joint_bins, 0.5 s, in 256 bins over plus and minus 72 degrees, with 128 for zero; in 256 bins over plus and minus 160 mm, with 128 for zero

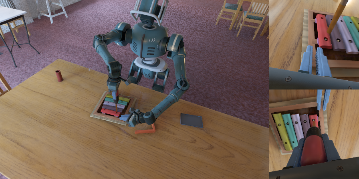R joints 103 1 -100 54 -74 90 -53, 554 9 972, 0 -1 -100, 97 26 0, 35. L joints 64 27 -77 53 136 -62 89, 579 66 812, 0 -88 -48, -100 -1 0, 9. Torso joints 336. Base. Camera 1203 427 1718, -67 -30 -67, -43 90 3

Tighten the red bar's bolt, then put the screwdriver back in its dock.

128 128 124 130 130 124 128 0 127 127 127 126 129 128 126 22 127 128 128 128
